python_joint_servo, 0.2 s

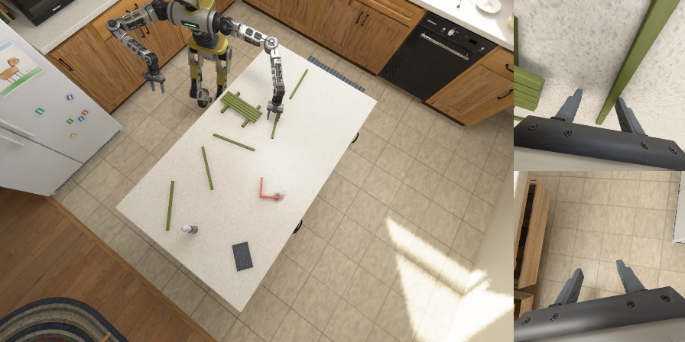R joints 86 48 -98 118 58 -74 75, 462 -170 93, 41 0 -91, 0 -100 0, 60. L joints 30 85 -51 64 107 -46 152, 410 646 26, 42 2 -91, -4 100 0, 60. Torso joints 356. Base. Camera 1233 705 1364, -30 -5 -95, -27 96 4
right.servo_j([1.495, 0.843, -1.716, 2.055, 1.017, -1.287, 1.317])
right.gripper.move(0.060)
left.servo_j([0.521, 1.477, -0.898, 1.120, 1.873, -0.800, 2.659])
left.gripper.move(0.060)
torso.move(0.356)
base.move(0.000, 0.000, 0.000)

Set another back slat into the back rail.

right.servo_j([1.495, 0.842, -1.716, 2.053, 1.017, -1.287, 1.317])
left.servo_j([0.553, 1.449, -0.893, 1.084, 1.824, -0.851, 2.666])
